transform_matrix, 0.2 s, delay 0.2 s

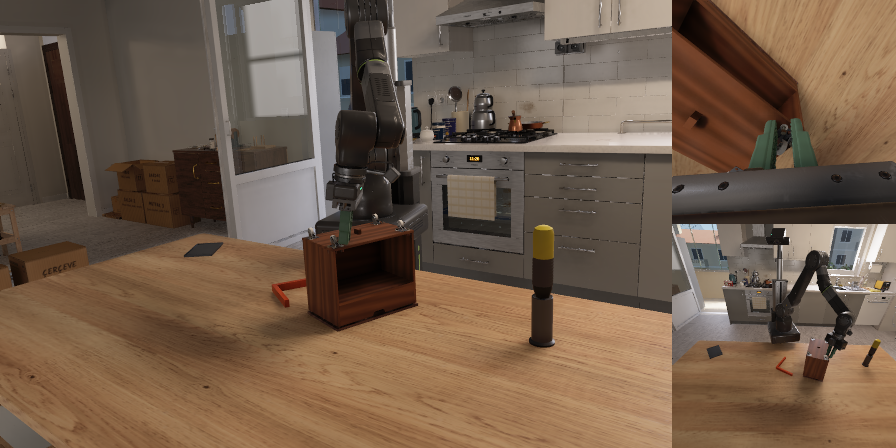R 544 162 204, 2 -16 -99, 96 29 -3, 14. Base. Camera 1569 682 503, -86 -45 -23, -45 89 -7
matrix: -0.287 0.958 0.019 0.544 0.945 0.286 -0.160 0.162 -0.159 -0.028 -0.987 0.204; gripper: 0.014
base: 0.000 0.000 0.000

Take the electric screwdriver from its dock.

matrix: -0.287 0.958 0.019 0.544 0.945 0.286 -0.160 0.162 -0.159 -0.028 -0.987 0.222
